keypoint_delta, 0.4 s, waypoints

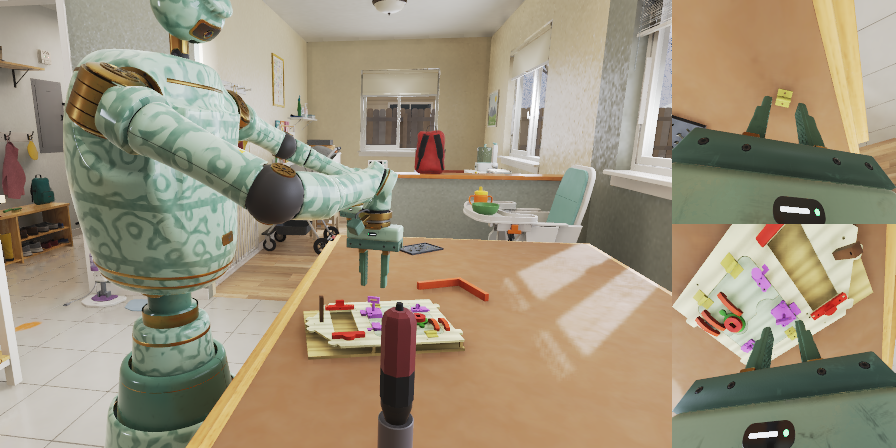R 82 308 896, 0 100 0, -95 0 33, 32. L 69 374 1568, -1 100 0, -68 0 73, 34. Base. Camera 410, 0 20 98, 100 0 0

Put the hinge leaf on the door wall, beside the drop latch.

R500500500 L501527499500499502500499502 B500500500
